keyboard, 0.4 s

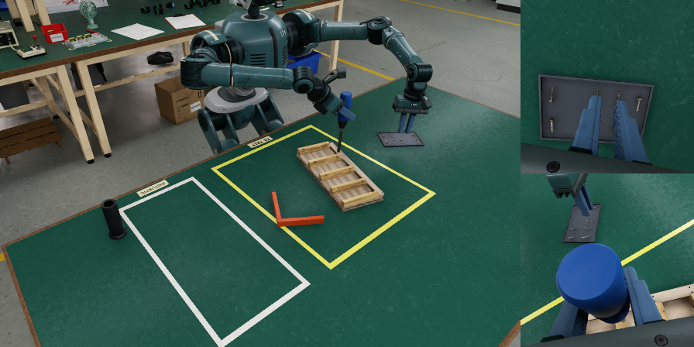R 268 580 1088, 73 64 24, 31 0 -95, 35. L 508 711 1207, -6 100 -6, -100 -5 6, 14. Base. Camera 1535, -1 60 80, 100 1 0

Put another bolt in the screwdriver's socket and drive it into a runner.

R> x34 L> d7 f30 w3 i3 q3 l3
